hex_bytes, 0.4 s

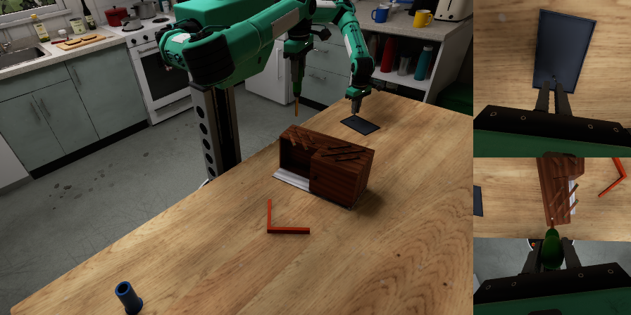R 162 411 936, 0 100 0, -60 0 -80, 34. L 478 728 1214, 0 100 0, -87 0 -50, 10. Base. Camera 1544, -6 61 79, 100 10 0

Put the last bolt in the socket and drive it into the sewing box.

92D77A7F9804801701FF07E78268618157ED620E8B800800800
